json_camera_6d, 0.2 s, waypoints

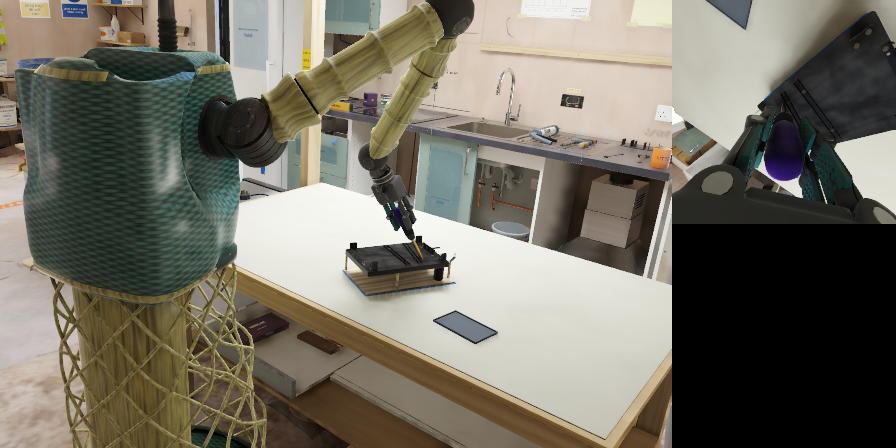R 205 -9 1800, 43 80 42, -76 7 65, 32. Base. Camera 800, 4 -94 -34
{"arm": {"position": [0.205, -0.009, 1.800], "rotation": [-0.490, 0.595, -0.637, -0.761, 0.065, 0.646], "gripper": 0.032}, "base": [0.000, 0.000, 0.000]}

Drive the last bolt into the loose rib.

{"arm": {"position": [0.213, -0.012, 1.801], "rotation": [-0.708, 0.550, -0.444, -0.595, -0.125, 0.794], "gripper": 0.000}, "base": [0.000, 0.000, 0.001]}
